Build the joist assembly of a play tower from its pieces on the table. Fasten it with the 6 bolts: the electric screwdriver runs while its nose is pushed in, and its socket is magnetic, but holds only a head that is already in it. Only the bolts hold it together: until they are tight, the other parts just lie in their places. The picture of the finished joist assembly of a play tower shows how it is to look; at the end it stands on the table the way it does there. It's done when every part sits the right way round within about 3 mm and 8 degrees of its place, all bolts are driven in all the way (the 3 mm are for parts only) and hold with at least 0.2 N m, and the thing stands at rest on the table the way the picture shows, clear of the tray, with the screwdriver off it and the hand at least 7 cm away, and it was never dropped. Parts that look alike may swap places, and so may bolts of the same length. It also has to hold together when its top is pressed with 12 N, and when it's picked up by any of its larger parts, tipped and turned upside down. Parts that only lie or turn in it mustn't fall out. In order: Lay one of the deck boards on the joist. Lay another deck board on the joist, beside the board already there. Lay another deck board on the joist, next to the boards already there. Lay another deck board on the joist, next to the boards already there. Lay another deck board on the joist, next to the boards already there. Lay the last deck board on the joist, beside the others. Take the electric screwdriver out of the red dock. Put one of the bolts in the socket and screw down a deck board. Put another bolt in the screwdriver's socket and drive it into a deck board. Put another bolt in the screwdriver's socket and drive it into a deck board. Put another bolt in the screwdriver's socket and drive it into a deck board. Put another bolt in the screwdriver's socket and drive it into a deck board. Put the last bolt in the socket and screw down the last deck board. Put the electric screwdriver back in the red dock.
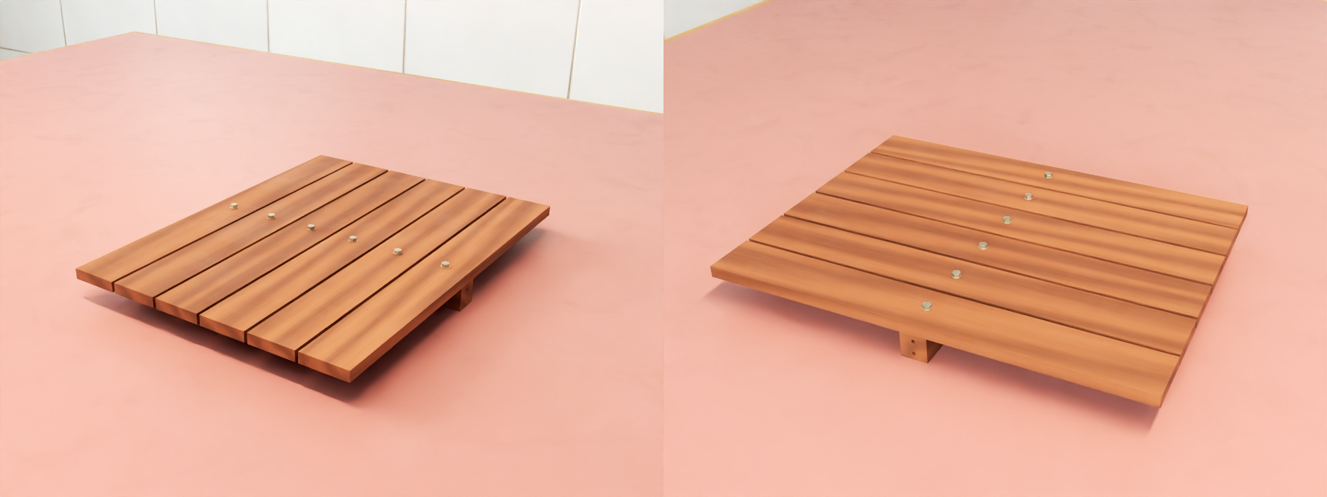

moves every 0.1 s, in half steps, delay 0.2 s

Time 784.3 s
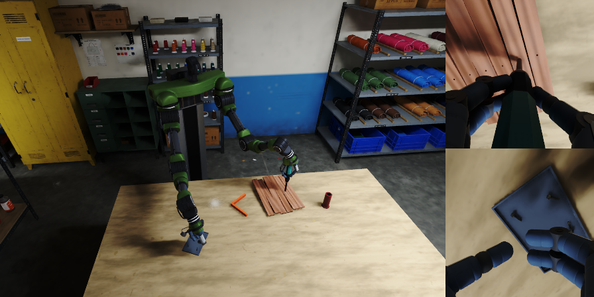C535 R465795460500600500434500575012t500485629i512514630m488514631e432752557 L602768559500600499599500487018t500519645i512483646m488484646e544751628

L499522503
hold
hold
L500520504t500475488i500520492
hold
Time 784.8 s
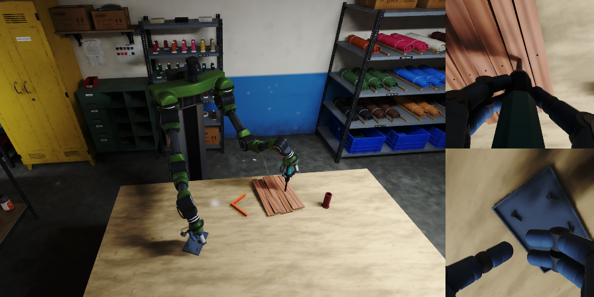C535 R465794460500600500434500575012t500485629i512514630m488514631e432752557 L602768559500600499599500487018t500519645i512483646m488484646e544752629

hold
L498522505501502502500
hold
hold
L499520503
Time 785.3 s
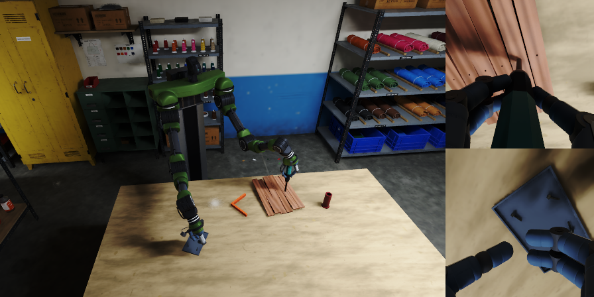C535 R465794460500600500434500575012t500485629i512514630m488514631e432752557 L602768559500600499599500487018t500518644i512483646m488483646e544752629

L499522503
hold
hold
hold
hold
hold
hold
L500520504
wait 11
